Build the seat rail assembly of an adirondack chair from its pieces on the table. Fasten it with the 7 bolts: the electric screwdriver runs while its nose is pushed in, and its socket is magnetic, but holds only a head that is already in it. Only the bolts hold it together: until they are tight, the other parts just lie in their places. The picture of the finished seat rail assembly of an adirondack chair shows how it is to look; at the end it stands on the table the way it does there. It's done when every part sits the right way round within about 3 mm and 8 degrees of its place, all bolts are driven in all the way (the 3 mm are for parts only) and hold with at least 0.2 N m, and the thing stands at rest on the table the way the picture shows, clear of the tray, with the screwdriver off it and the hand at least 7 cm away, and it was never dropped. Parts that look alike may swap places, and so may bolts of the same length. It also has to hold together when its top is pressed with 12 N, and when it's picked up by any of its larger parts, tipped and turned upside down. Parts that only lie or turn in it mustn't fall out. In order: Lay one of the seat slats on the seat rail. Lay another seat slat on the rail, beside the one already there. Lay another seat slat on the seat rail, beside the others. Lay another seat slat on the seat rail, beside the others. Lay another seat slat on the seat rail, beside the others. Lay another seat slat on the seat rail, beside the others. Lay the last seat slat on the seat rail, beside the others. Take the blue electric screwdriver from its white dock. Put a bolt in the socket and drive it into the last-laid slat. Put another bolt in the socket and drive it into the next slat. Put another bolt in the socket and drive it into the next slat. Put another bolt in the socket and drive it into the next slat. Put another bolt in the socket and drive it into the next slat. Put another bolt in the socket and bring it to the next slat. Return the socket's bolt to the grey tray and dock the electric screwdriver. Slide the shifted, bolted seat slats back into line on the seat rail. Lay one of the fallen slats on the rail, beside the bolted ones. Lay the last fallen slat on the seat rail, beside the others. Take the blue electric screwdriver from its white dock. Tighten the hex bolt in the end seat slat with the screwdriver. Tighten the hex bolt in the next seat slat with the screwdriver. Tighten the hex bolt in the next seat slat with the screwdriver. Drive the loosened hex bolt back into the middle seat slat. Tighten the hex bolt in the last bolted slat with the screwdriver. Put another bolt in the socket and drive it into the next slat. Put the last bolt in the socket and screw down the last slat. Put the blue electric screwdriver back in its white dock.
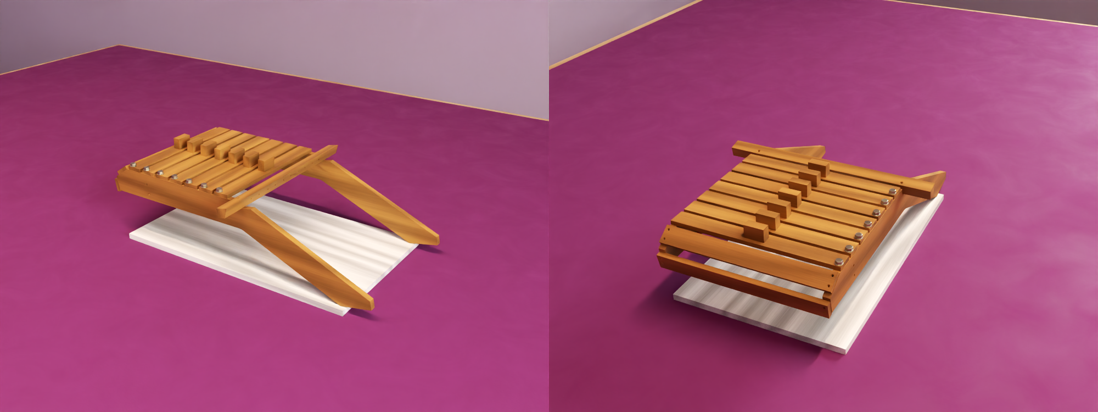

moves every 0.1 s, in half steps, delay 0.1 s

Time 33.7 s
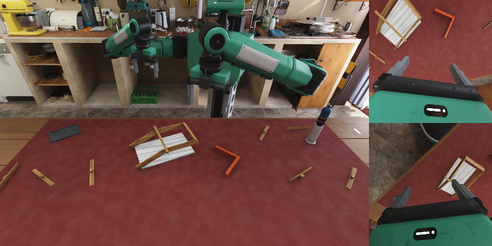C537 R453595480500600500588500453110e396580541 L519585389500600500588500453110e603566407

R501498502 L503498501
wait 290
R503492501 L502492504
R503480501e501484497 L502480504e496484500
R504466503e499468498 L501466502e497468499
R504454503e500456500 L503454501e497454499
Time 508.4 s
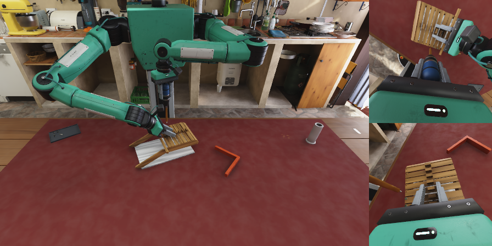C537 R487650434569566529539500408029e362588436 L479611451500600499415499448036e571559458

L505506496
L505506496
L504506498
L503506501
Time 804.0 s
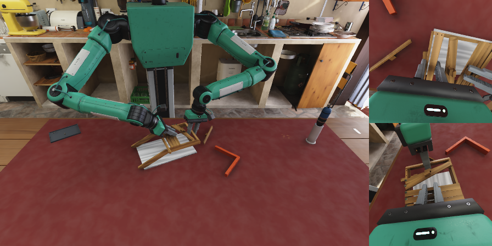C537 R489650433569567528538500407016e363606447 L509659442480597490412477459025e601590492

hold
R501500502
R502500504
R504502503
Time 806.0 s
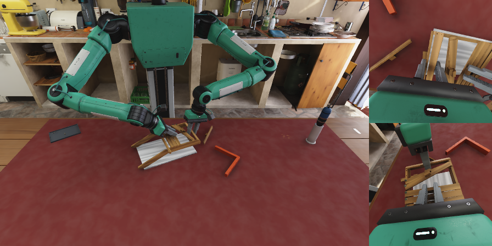C537 R489650433569567529538500408016e364606446 L509659442480597490411477459025e601590491

hold
hold
hold
hold
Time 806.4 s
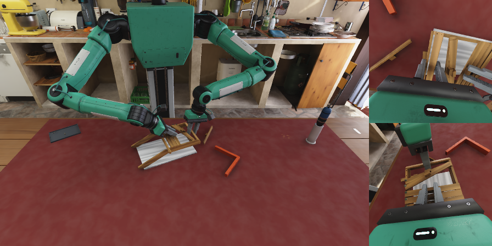C537 R489650433569567528538500408016e364606446 L509659442480597490411477459025e601590491

hold
hold
hold
hold
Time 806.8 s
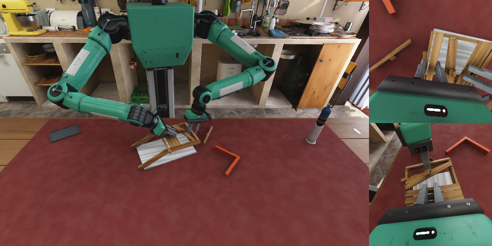C537 R489650433569567528538500408016e364606446 L509659442480597490411477459025e601590491

hold
hold
hold
hold
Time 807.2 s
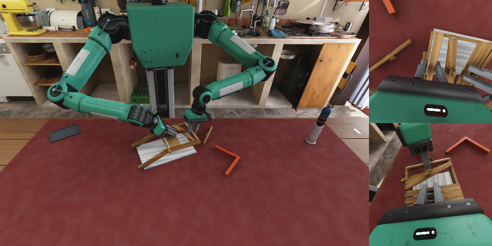C537 R489650433569567528538500408016e364606446 L509659442480597490411477459025e601590491

hold
hold
hold
hold
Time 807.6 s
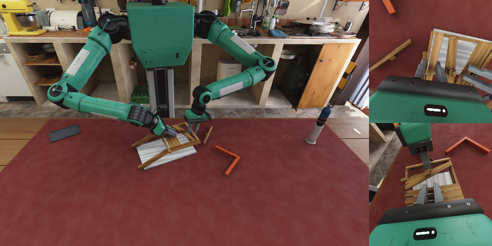C537 R489650433569567528538500408016e364606446 L509659442480597490411477459025e601590491

hold
R504504505
R507504505
hold
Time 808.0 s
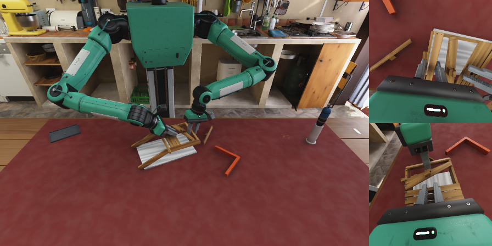C537 R489650433569567528538500408016e364606446 L509659442480597490411477459025e601590491

R508504507
hold
hold
hold
